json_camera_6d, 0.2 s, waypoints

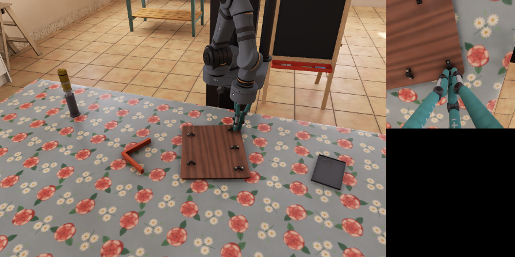R 182 -8 1229, -7 80 60, -51 -54 67, 9. Base. Camera 766, -1 -80 -60
{"arm": {"position": [0.182, -0.008, 1.229], "rotation": [-0.860, 0.257, -0.441, -0.505, -0.545, 0.669], "gripper": 0.009}, "base": [0.000, 0.000, 0.000]}

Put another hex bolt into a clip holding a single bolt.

{"arm": {"position": [0.182, -0.007, 1.230], "rotation": [-0.861, 0.256, -0.440, -0.505, -0.545, 0.670], "gripper": 0.008}, "base": [0.000, 0.000, 0.000]}
